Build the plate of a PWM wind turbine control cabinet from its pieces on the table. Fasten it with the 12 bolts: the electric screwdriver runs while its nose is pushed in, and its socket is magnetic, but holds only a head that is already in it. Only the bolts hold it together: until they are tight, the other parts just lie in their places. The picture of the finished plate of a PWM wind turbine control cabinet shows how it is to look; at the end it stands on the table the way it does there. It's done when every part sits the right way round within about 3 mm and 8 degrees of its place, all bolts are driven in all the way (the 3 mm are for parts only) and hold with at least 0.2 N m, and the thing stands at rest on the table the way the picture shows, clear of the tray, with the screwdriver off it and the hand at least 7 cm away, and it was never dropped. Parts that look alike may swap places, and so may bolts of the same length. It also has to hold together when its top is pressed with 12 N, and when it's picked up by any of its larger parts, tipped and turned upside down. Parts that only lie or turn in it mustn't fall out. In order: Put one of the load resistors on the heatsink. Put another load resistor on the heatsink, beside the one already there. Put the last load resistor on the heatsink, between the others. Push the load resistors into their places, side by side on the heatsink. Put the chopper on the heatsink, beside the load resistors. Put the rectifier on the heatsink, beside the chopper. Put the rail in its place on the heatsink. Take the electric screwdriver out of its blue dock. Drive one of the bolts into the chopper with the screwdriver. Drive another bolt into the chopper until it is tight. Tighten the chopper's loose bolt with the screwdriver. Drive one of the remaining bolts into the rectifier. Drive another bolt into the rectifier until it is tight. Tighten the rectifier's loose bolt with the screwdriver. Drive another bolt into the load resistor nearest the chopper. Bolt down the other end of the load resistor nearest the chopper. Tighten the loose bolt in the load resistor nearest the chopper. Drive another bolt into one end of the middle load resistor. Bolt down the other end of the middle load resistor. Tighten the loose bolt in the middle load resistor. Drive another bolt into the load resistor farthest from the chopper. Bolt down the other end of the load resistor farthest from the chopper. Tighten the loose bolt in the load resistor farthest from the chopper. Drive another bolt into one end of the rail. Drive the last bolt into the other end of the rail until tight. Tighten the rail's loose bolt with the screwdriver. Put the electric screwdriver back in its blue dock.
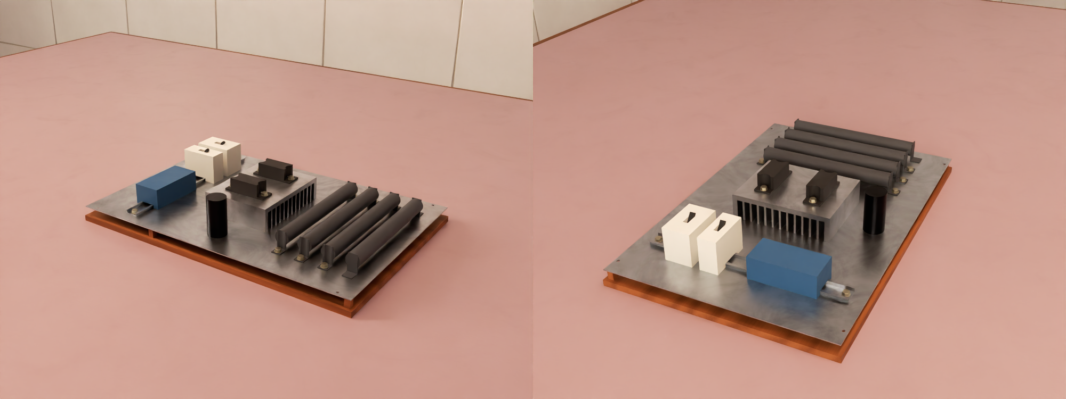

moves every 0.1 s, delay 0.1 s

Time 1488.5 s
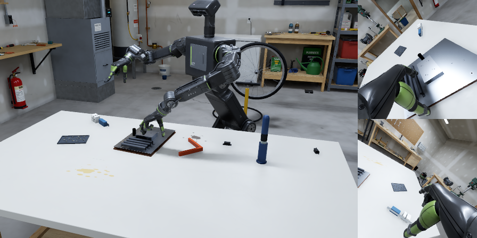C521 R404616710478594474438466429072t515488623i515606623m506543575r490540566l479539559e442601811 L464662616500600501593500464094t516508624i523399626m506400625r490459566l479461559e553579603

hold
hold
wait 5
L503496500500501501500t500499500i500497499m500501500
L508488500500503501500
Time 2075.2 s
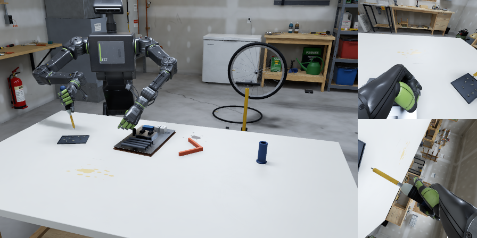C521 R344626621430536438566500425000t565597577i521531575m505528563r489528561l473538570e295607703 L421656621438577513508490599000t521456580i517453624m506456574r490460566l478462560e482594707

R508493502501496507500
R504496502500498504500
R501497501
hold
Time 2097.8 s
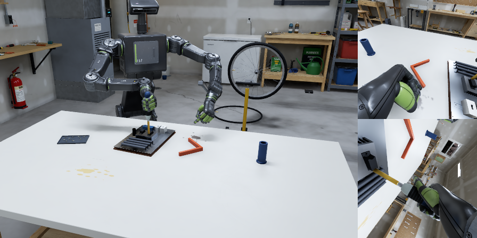C521 R450632615455527415589509456000t565597577i521531575m505528563r489528561l473538570e376610676 L519656640437577491474490596000t521456580i517453624m506456574r490460566l478462560e547594741

R499498501
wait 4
R500499500
R500499501
hold
R500498502
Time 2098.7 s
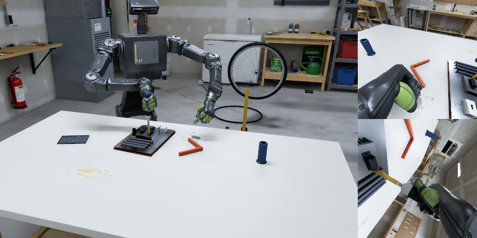C521 R450632615455527415589509456000t565597577i521531575m505528563r489528561l473538570e376610676 L519656640437577491474490596000t521456580i517453624m506456574r490460566l478462560e547594741

hold
R499498502
hold
hold
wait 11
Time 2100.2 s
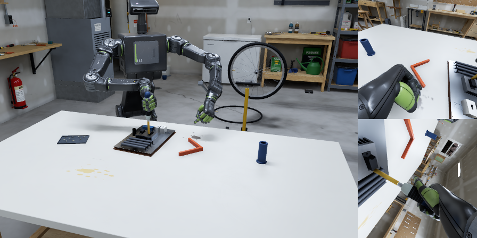C521 R450632616455527415589509456000t565597577i521531575m505528563r489528561l473538570e376610676 L519656640437577491474490596000t521456580i517453624m506456574r490460566l478462560e547594741

hold
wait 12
R500499500
R500500500
R500500501
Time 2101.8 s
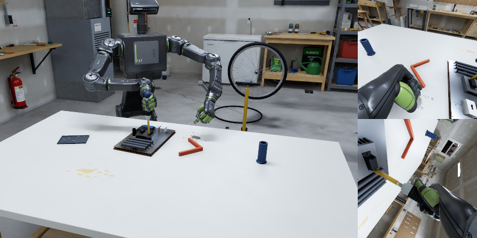C521 R450632615455527415589509456000t565597577i521531575m505528563r489528561l473538570e376610676 L519656640437577491474490596000t521456580i517453624m506456574r490460566l478462560e547594741

R500500501
R500499501
hold
R499498502
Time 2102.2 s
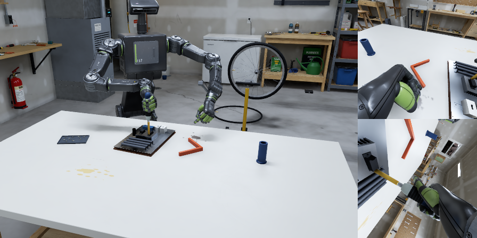C521 R450633615455527415589509456000t565597577i521531575m505528563r489528561l473538570e376610676 L519656640437577491474490596000t521456580i517453624m506456574r490460566l478462560e547594741

hold
hold
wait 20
R500497500
hold
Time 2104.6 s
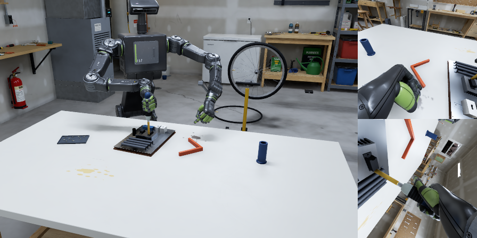C521 R450633616455527415589509456000t565597577i521531575m505528563r489528561l473538570e376610676 L519656640437577491474490596000t521456580i517453624m506456574r490460566l478462560e547594741

R500498501
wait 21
R499500501
hold
R499499500
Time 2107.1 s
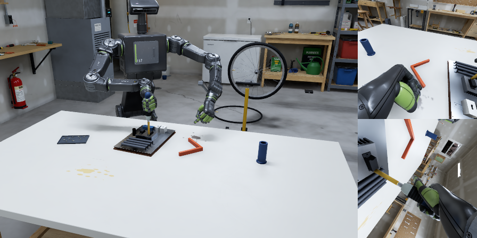C521 R450633615455527415589509456000t565597577i521531575m505528563r489528561l473538570e376610676 L519656640437577491474490596000t521456580i517453624m506456574r490460566l478462560e547594741

R499499499
hold
R500498501
hold
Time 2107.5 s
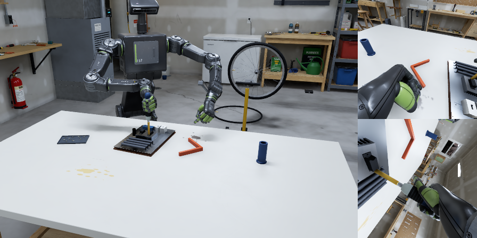C521 R450633615455528415589509456000t565597577i521531575m505528563r489528561l473538570e376610676 L519656640437577491474490596000t521456580i517453624m506456574r490460566l478462560e547594741

R500498502
R499498502
R498499502
hold
hold
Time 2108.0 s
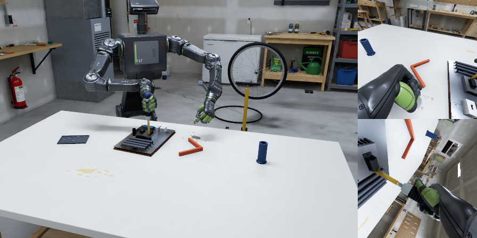C521 R450633615455527415589509456000t565597577i521531575m505528563r489528561l473538570e376610676 L519656640437577491474490596000t521456580i517453624m506456574r490460566l478462560e547594741

hold
R499499500
hold
hold
R500499501
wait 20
R499499500
R499500499
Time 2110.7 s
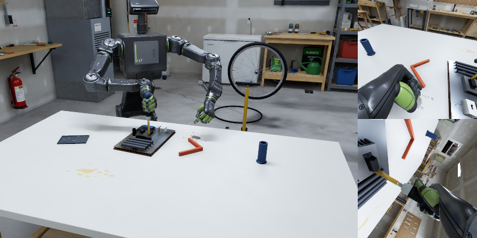C521 R450633615455528415589509456000t565597577i521531575m505528563r489528561l473538570e376610676 L519656640437577491474490596000t521456580i517453624m506456574r490460566l478462560e547594741

R498502499
hold
R499503500
R499503500i500500495
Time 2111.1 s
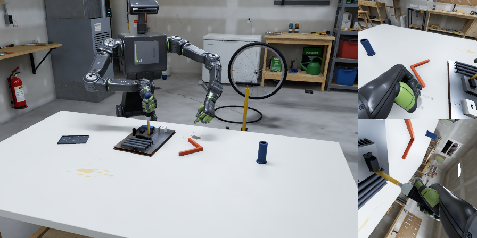C521 R450633615455528415589508456000t565597577i521531575m505528563r489528561l473538570e376610676 L519656640437577491474490596000t521456580i517453624m506456574r490460566l478462560e547594741

R499503500
hold
R499503501
hold
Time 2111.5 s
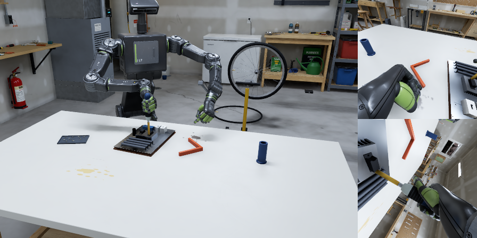C521 R450634615456528415589508456000t565597577i521531575m505528563r489528561l473538570e376611676 L519656640437577491474490596000t521456580i517453624m506456574r490460566l478462560e547594741

hold
hold
hold
hold
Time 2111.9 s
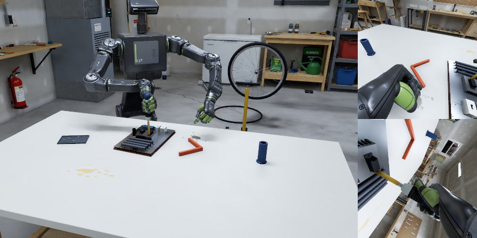C521 R450634615455528415589508456000t565597577i521531575m505528563r489528561l473538570e376611676 L519656640437577491474490596000t521456580i517453624m506456574r490460566l478462560e547594741

hold
hold
hold
hold
